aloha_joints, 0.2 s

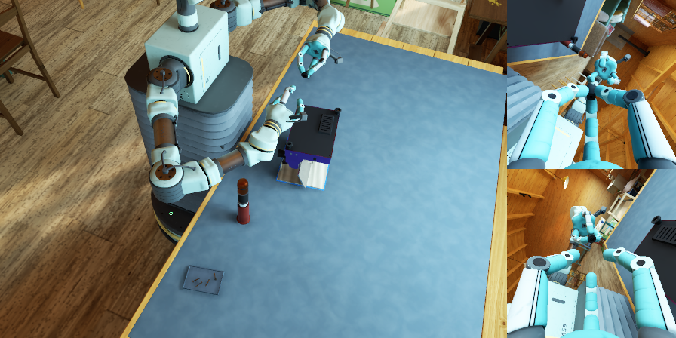R joints 84 62 -84 118 -18 39 -94, 427 -79 1104, 2 100 -3, 0 -3 -100, 41, tips 0 -29 147, 25 14 147, -25 14 147. L joints 90 56 -80 115 -46 46 -6, 431 53 1105, -3 -96 -26, 87 -16 48, 11, tips 0 14 145, 12 -7 145, -11 -6 145. Torso joints 294. Base. Camera 713 -1063 2034, -24 57 -79, 92 40 1
[1.568, 0.976, -1.394, 2.014, -0.795, 0.808, -0.110, 0.08, 0.000, 0.014, 0.145, 0.012, -0.007, 0.145, -0.011, -0.006, 0.145, 1.474, 1.087, -1.466, 2.055, -0.312, 0.687, -1.643, 0.29, 0.000, -0.029, 0.147, 0.025, 0.014, 0.147, -0.025, 0.014, 0.147, 0.294, 0.000, 0.000, 0.000]

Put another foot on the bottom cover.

[1.342, 0.873, -1.287, 2.064, -0.676, 0.554, -0.189, 0.00, 0.000, 0.009, 0.143, 0.005, -0.002, 0.141, -0.005, -0.003, 0.141, 1.423, 1.073, -1.446, 2.064, -0.284, 0.656, -1.682, 0.29, 0.000, -0.029, 0.147, 0.025, 0.014, 0.147, -0.025, 0.014, 0.147, 0.303, 0.000, 0.000, 0.000]
